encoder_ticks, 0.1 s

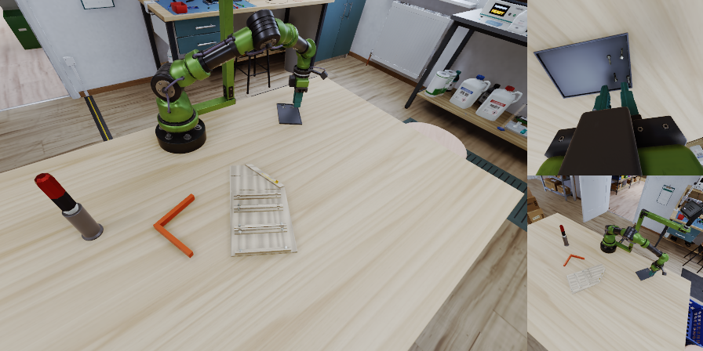R joints -51 57 53 84 -70 74 -144, 64 498 35, 2 3 -100, -83 55 0, 22. Camera 703 -203 584, -50 44 -74, 59 80 8
1470,2692,2646,3000,1249,2891,412,22

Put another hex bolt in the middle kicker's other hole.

1469,2690,2641,3029,1233,2844,463,12
